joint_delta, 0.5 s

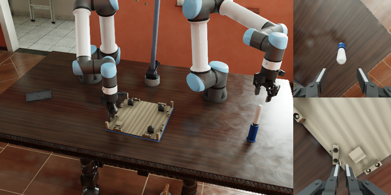R joints 21 16 117 133 90 63, 482 -111 64, 1 0 -100, 67 74 0, 12. L joints -49 -11 110 99 89 -98, 429 635 284, 2 -2 -100, 75 66 0, 63. Camera 1724 401 1075, -80 -20 -56, -25 97 1

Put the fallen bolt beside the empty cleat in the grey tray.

R484513506520499420499
